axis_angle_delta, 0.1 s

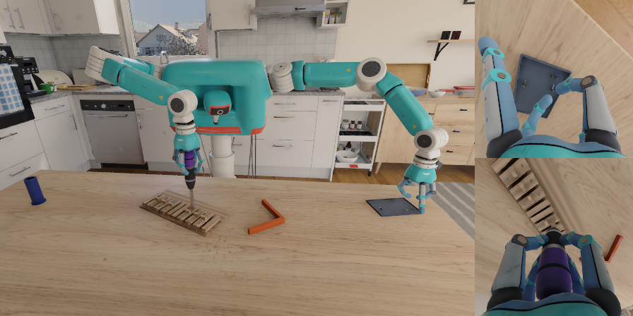R 420 -22 175, 0 0 -100, 18 98 0, 28, tips 0 -21 123, 20 0 122, 0 21 122, -20 0 122. L 321 728 48, 0 0 -100, 20 98 0, 13, tips 0 13 111, 93 0 112, 0 -13 111, -92 0 112. Base. Camera 1140 234 535, -91 -12 -40, -13 99 -2

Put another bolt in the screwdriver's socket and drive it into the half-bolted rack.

right position: 0.0 0.0 -0.4; rotation: -0.02 0.95 -0.31 0.1; gripper: 1.4; thumb: -0.1 2.3 -1.3; index: -2.6 -0.4 -1.5; middle: -0.5 -3.0 -1.9; ring: 3.0 -0.3 -1.9
left position: 0.0 0.0 0.0; rotation: -0.44 0.63 0.64 0.1; gripper: 1.3; thumb: 0.0 0.0 0.0; index: 0.3 0.0 -0.3; middle: 0.0 0.0 0.0; ring: -0.4 0.0 -0.4
base: 0.0 0.0 0.0
